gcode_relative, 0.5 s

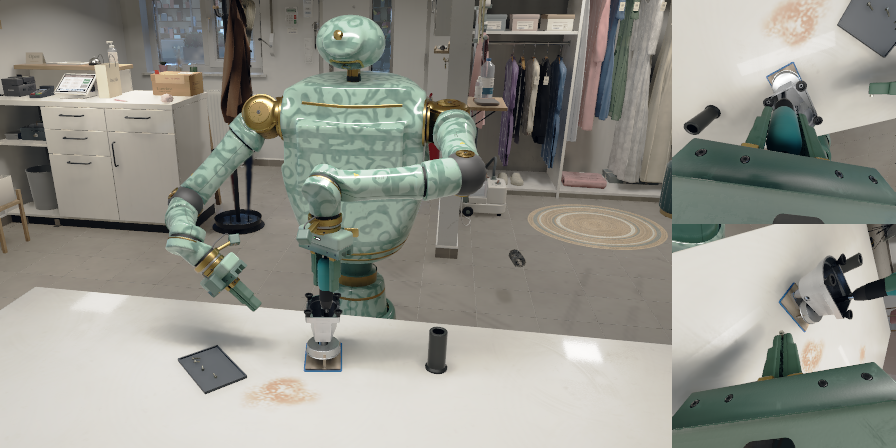R 443 -163 107, -1 72 -70, 32 66 68, 2. L 476 11 194, 0 0 -100, -50 -87 0, 34. Base. Camera 1554 244 735, -92 -18 -35, -19 98 0

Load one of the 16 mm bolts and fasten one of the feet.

T1 G91 G1 X-37.6 Y7.4 Z21.8 A12.3 B29.4 C-15.8 S0.0
T2 G91 G1 X0.0 Y-0.5 Z-0.7 A0.0 B0.0 C0.0 S24.4
